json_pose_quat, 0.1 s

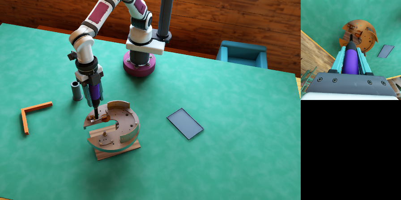R 476 -70 260, 10 12 -99, -78 63 0, 35. Camera 1067 175 1042, -63 -6 -77, -18 98 7
{"arm": {"position": [0.476, -0.070, 0.260], "rotation": [0.071, -0.429, 0.900, 0.035], "gripper": 0.035}}

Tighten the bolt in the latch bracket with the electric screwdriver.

{"arm": {"position": [0.478, -0.073, 0.258], "rotation": [0.074, -0.429, 0.900, 0.034], "gripper": 0.000}}
